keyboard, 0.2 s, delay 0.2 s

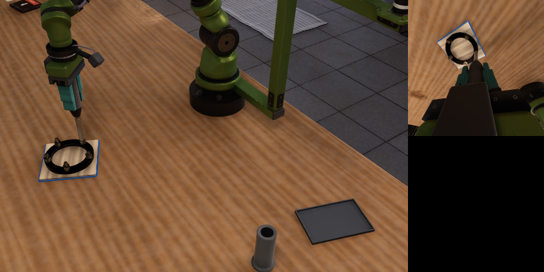R -321 648 934, -1 100 0, 18 0 98, 34. Camera 802, 0 63 78, 100 0 0

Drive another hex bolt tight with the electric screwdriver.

> a1 r21 w1 x34
